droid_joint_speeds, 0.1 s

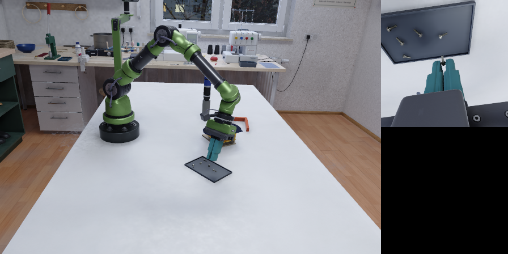R joints 23 41 -10 87 -36 69 -85, 366 -302 67, -25 -27 -93, 71 -71 2, 6. Camera 222 -1189 571, 7 91 -41, 100 -5 4

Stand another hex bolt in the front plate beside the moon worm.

[-0.79, -0.30, -0.18, 0.39, -0.78, 0.18, 0.21, 1.00]
